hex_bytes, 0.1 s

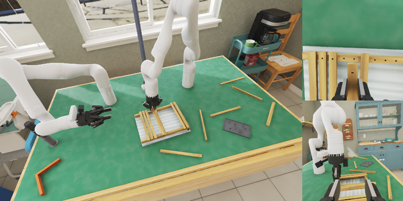R -289 554 457, 98 0 21, 21 7 -97, 39. L -56 694 594, -6 100 4, 95 4 32, 15. Camera 795, -7 72 69, 100 10 0

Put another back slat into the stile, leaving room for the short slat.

8008007FF8008008008988087F78057F17FE813FFB
